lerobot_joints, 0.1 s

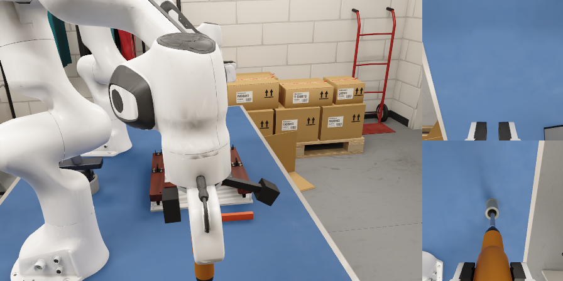R joints -55 -15 5 144 4 50 -52, 350 -693 281, 4 0 -100, 0 -100 0, 35. L joints -49 -6 38 146 6 39 74, 499 450 201, 0 0 -100, -100 0 0, 12. Camera 319 -1138 618, 9 92 -38, 99 -11 -3
{"right_j1.pos": -54.8, "right_j2.pos": -15.1, "right_j3.pos": 5.4, "right_j4.pos": 143.5, "right_j5.pos": 3.9, "right_j6.pos": 50.4, "right_j7.pos": -52.0, "right_grip.pos": 44, "left_j1.pos": -49.1, "left_j2.pos": -6.1, "left_j3.pos": 38.0, "left_j4.pos": 146.2, "left_j5.pos": 6.2, "left_j6.pos": 38.6, "left_j7.pos": 74.1, "left_grip.pos": 15}

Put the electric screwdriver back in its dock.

{"right_j1.pos": -54.4, "right_j2.pos": -12.8, "right_j3.pos": 5.3, "right_j4.pos": 145.2, "right_j5.pos": 4.0, "right_j6.pos": 46.4, "right_j7.pos": -51.9, "right_grip.pos": 0, "left_j1.pos": -49.1, "left_j2.pos": -6.1, "left_j3.pos": 38.0, "left_j4.pos": 146.2, "left_j5.pos": 6.2, "left_j6.pos": 38.6, "left_j7.pos": 74.1, "left_grip.pos": 15}
